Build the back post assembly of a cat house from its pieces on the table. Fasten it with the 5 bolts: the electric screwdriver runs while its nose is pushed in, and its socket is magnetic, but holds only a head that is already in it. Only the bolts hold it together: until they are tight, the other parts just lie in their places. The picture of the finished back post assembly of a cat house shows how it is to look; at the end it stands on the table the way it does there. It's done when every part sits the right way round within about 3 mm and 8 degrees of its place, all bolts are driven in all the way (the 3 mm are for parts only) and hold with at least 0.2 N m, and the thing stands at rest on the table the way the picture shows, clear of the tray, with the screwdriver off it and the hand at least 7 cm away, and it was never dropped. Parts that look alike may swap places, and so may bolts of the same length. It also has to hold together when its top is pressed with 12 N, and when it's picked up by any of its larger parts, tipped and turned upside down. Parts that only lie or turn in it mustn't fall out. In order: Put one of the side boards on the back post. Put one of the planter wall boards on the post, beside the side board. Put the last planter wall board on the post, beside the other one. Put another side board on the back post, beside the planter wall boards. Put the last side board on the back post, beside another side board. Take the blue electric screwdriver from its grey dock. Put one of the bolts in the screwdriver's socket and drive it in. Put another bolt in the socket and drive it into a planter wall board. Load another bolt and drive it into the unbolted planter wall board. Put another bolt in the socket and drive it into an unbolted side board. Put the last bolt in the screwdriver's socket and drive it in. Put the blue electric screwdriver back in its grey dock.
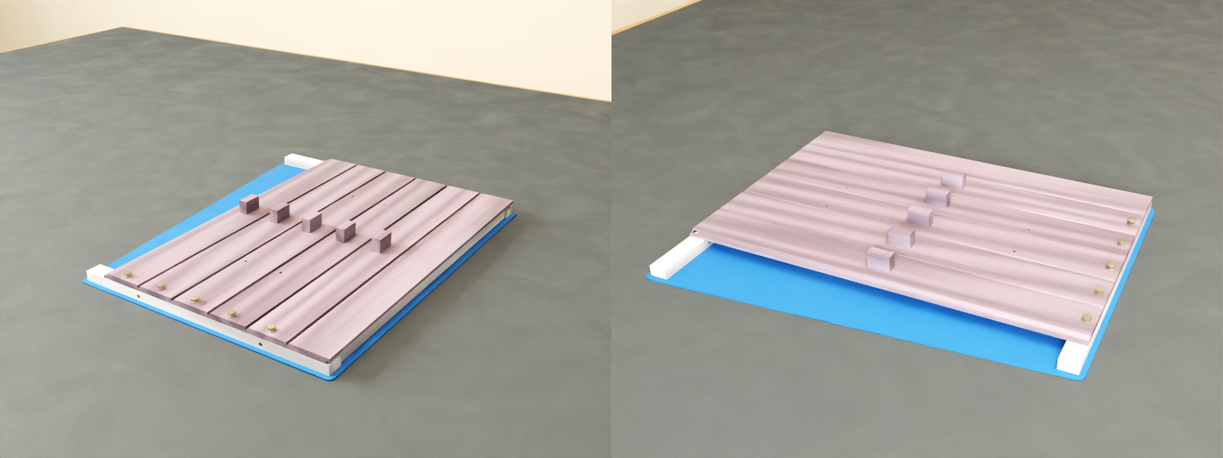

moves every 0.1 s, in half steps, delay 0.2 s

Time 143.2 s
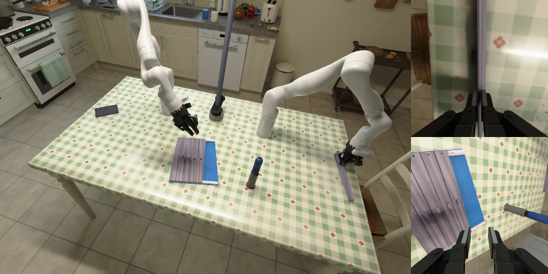C545 R494684443554583483579444477027e424569510 L699729433499600501402499517004e646591438

hold
hold
hold
hold
hold
hold
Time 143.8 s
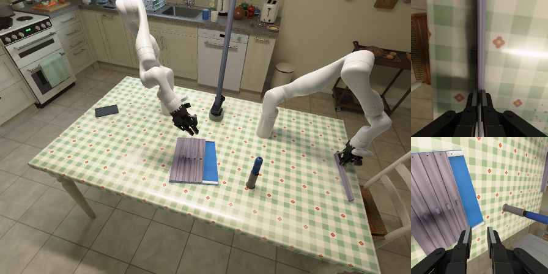C545 R494684443555582484579443477024e423570510 L699729433499600501402499517004e646591438

hold
hold
hold
hold
hold
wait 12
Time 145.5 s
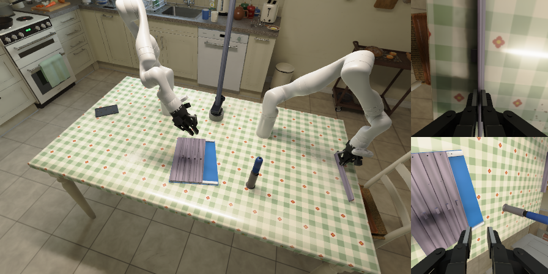C545 R494684443555582484579443477024e423570510 L699729433499600501402499517004e646591438

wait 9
R500500500502504500500e494502500 L500502500
R500500498506512499500e490502500 L500492502
R500500498514522497500 L502472501
R500498500521538495500 L500438500
R502498501527550491500 L496416501500498500500
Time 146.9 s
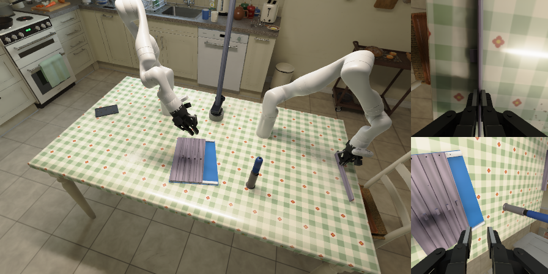C545 R494684443554582483577443470024e423570510 L699728433499600501401499517003e644590439

R502500501529554491500 L487412507500496502500e452462524
R500500500529554491500 L480418509503494503500
R502498501529552491500 L470424512505490503500
R500500500529552491500 L461430518507486504500
R502500501526552489500 L454436522508482506500
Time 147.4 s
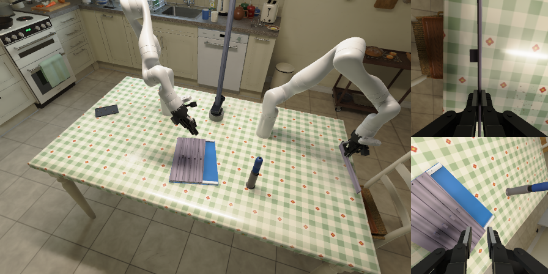C545 R495684442552583479549451428024e429567513 L696707434499600501401499514003e632580446

R500500502526550489500 L450440523508480506500
R500500502526550489500 L445444526508480508500
R500500502524550490500 L440446525510480508500
R503498503524550488500 L440448523510478506500
R500500502524550488500 L437448522510478506500
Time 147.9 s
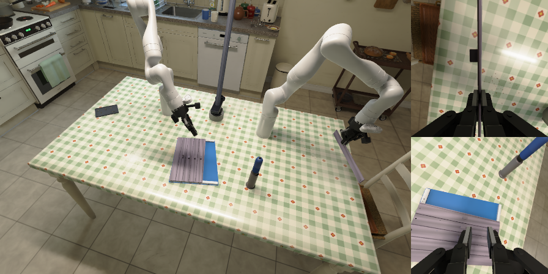C545 R495684442550583476505470405024e435566516 L684691441494600506400494497003e620572455

R498500500524550488500 L437448522510478506500
R500500502523550486500e529494516 L437446522512480505500
R500500502525552485500e539494517 L438446524512480505500
R502498501525554485500e542494518 L436444526512478505500
R500498502525554485500e538496519 L435444529512476505500e469486549
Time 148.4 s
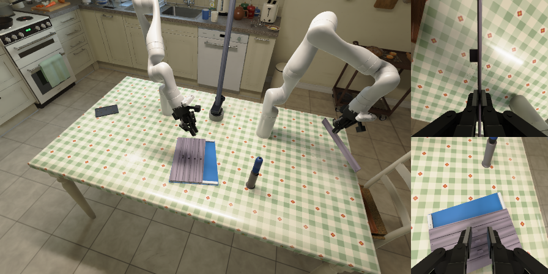C545 R495684442548583472459494409024e441564520 L668676447488599512403491477003e609566467

R500500502525554484500e535496516 L434442527514478505500
R500500502525554484500e533498517 L434442527514478505500
R502500501523552484500e529498516 L435446522514478505500
R500500502521548485500e526498514 L435454520514478505500
R500500500519546485500 L436460516514480505500
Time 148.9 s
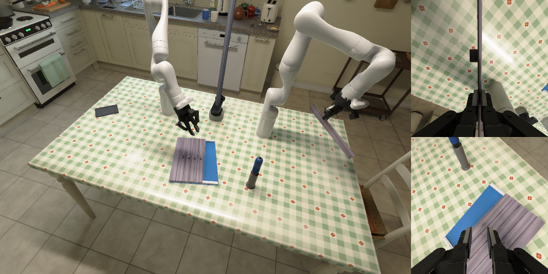C545 R494684442546583468422521441024e450563524 L651662454482597518410492457003e603562485

R500500500519544485500e522500513 L436466516513478503500
R500502502519542485500e526500512 L435474512513478503500
R500502502517542485500e526500512 L432482507515478502500
R502500501517542485500e522500513 L431486503515476502500
R502500501519544485500e524500513 L428492499517474502500
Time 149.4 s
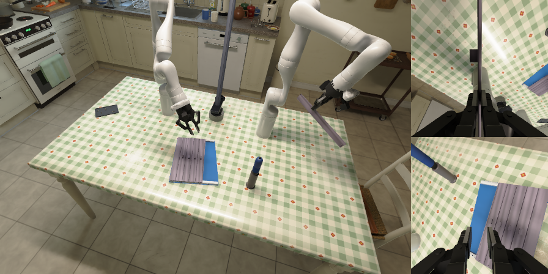C545 R494684442544582465410541483024e456563527 L634653458476594525421496439003e605561498

R500500500518546483500e526502512 L422496495517474502500
R502500501518546481500e528502512 L420500493519474501500
R502500501518544481500e528502512 L420500493519472501500
R502500501518542483500e528504512 L420498493519472501500
R500502500515538486500 L416498494521472501500
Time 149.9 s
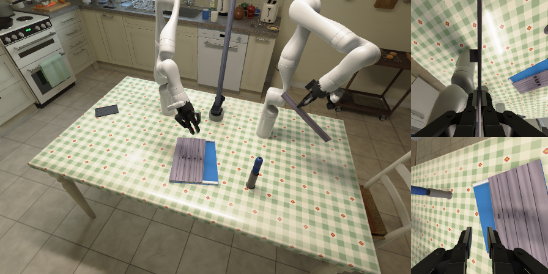C545 R494684443542582461420554526024e462564531 L615651457469589532437506422003e605561499

R500500500511530487500e512502507 L415502496520472499500
R500500500510526489500 L415504497522474499500
R500500502508520492500 L414500495522472499500
R500500502507514494500 L412496495524472498500
R500498500503510495500 L410496494524472498500
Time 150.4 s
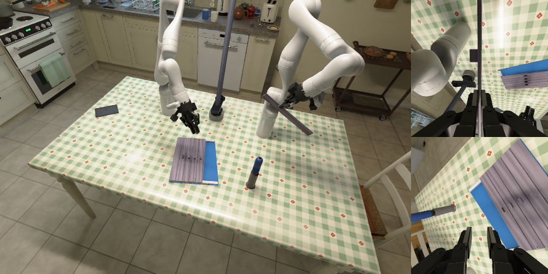C545 R494685444540582459439557555024e465564533 L593651456461583541458524412003e603561495

L406502488526472496500
R500500500 L403510483528470495500
L402524477530470495500e466508438
L404538468530472495500
L410550461528474495500
